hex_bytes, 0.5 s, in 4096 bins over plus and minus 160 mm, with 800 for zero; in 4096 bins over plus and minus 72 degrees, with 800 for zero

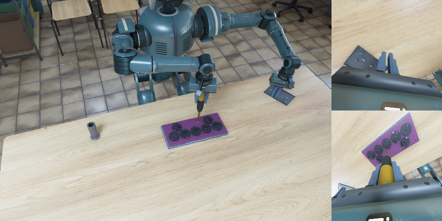R 163 808 736, 3 100 2, -100 3 9, 30. L 593 963 918, -10 99 -8, -96 -8 25, 7. Base. Camera 1031, 1 77 64, 100 -1 0

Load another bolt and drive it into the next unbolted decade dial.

81786C8B57E7814828FFF51141B8C287677D6A1EC1800800800
